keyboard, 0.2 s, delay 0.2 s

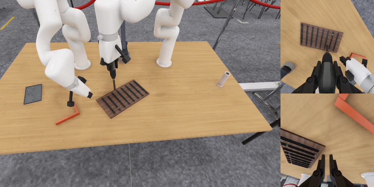R -271 670 540, 27 92 28, -90 13 42, 10. L -111 461 560, 0 100 1, -60 1 -80, 30. Camera 1514, 4 77 64, 100 -6 0

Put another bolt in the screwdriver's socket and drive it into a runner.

R> a47 r3 k6 q4 j1 L> a12 r9 s13 e7 x30
